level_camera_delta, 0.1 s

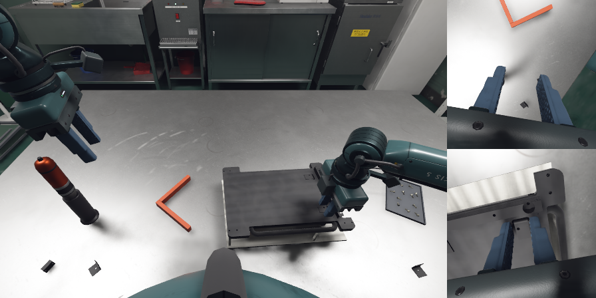R 261 482 289, 0 100 1, 6 1 -100, 22. L -249 274 291, 17 99 5, 26 0 -97, 40. Base. Head 0 44. Camera 1322, 0 69 72, 100 0 0

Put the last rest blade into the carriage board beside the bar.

R500503498499500500501 L500501500 B500500500
